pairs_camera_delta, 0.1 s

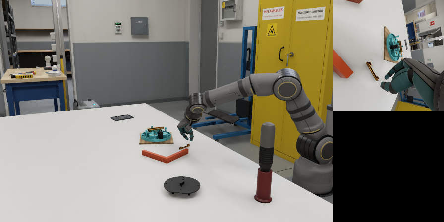R 95 116 1282, 33 81 48, -69 -14 71, 3, tips 13 28 104, 13 50 105, 6 37 62. Base. Camera 448, -1 -97 -23

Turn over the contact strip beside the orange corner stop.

position x=-16 y=+8 z=-14 rotation rx=+0.2 ry=-0.2 rz=-0.1 grip=-3 thumb thumb_x=+2 thumb_y=+21 thumb_z=-9 index index_x=+4 index_y=-20 index_z=-9 middle middle_x=+0 middle_y=+0 middle_z=-2
